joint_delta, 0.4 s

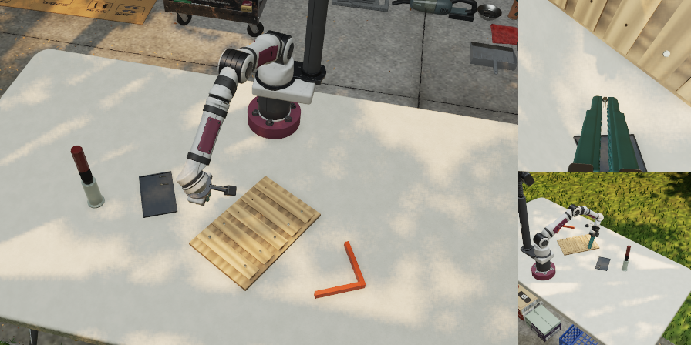R joints 10 57 68 -38 97 56, 394 -103 72, -46 -6 -88, 89 -5 -46, 6. Camera 1216 227 1241, -62 -14 -77, -23 97 1

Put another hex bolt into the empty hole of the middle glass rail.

R555516468625553403494
